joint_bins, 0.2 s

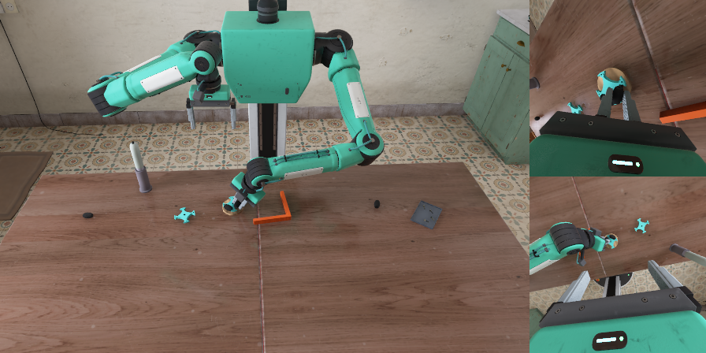R joints 85 39 -60 118 -80 115 -100, 474 -165 360, 0 0 -100, 0 -100 0, 110. L joints 60 14 -81 90 81 -74 37, 485 -103 38, -24 -37 -90, 51 74 -44, 20. Torso joints 626. Base. Camera 1443 -4 989, -76 -1 -65, 0 100 0

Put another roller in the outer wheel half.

128 128 128 128 128 128 128 255 127 128 128 127 128 128 127 23 128 128 128 128
